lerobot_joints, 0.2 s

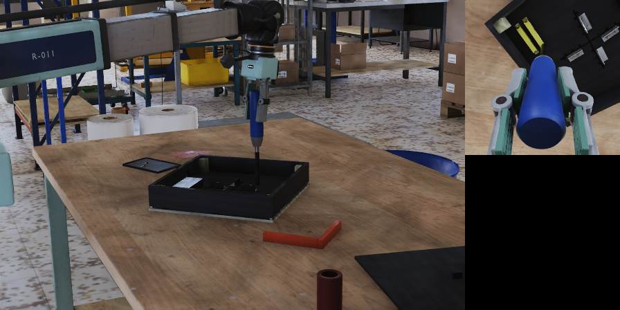R joints -18 93 151 151 0 -100 3, 746 221 228, -13 -4 -99, -25 97 0, 31. Torso joints 685. Base. Camera 16 -1396 583, 37 90 -25, 92 -39 -2
{"j1.pos": -17.6, "j2.pos": 92.9, "j3.pos": 151.0, "j4.pos": 150.9, "j5.pos": -0.2, "j6.pos": -100.5, "j7.pos": 3.1, "grip.pos": 32, "t1.pos": 685.0, "forward.pos": 0.0, "left.pos": 0.0, "turn_left.pos": 0.0}

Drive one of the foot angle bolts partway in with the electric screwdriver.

{"j1.pos": -20.9, "j2.pos": 92.7, "j3.pos": 169.1, "j4.pos": 169.1, "j5.pos": 0.4, "j6.pos": -100.1, "j7.pos": 6.6, "grip.pos": 22, "t1.pos": 685.1, "forward.pos": 0.0, "left.pos": 0.0, "turn_left.pos": 0.0}
